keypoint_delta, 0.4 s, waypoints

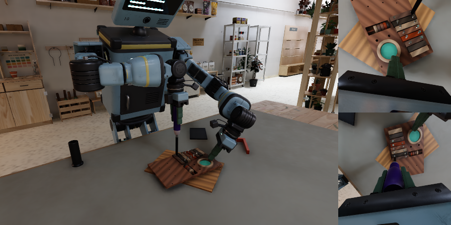R 22 276 738, 1 100 -1, 49 -1 -87, 34. L 162 429 693, -53 84 6, 12 1 99, 0. Base. Camera 472, -1 31 95, 100 3 0

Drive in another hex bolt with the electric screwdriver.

R501501499506500489492500513 L499508501503501507502502498 B500500500
